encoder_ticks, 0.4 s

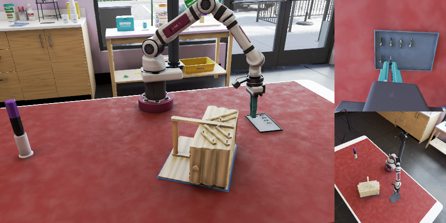R joints -57 47 94 -8 40 -41, 240 386 28, 1 7 -100, 100 -8 1, 6. Camera 1202 -152 570, -88 15 -45, 18 98 -2
1397,2587,3120,1959,2509,1583,6

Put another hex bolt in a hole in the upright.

1389,2466,3175,1758,2616,1575,0
